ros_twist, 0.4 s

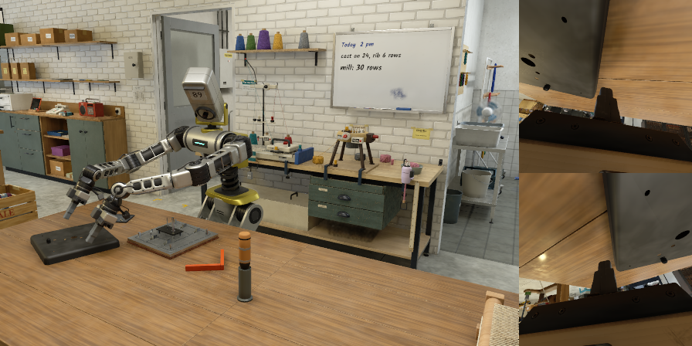R 665 -200 69, 59 1 -80, 5 100 5, 0. L 694 117 69, 58 -11 -81, 12 99 -5, 0. Base. Camera 1222 1573 666, -67 -70 -24, -73 69 0

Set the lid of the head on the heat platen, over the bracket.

right_twist: {linear: {x: 0.002, y: 0.004, z: -0.035}, angular: {x: 0.00, y: 0.00, z: 0.00}}
right_gripper: {position: 0.000}
left_twist: {linear: {x: -0.001, y: -0.003, z: -0.034}, angular: {x: 0.00, y: 0.00, z: -0.02}}
left_gripper: {position: 0.000}
cmd_vel: {linear: {x: 0.000, y: 0.000}, angular: {z: 0.000}}
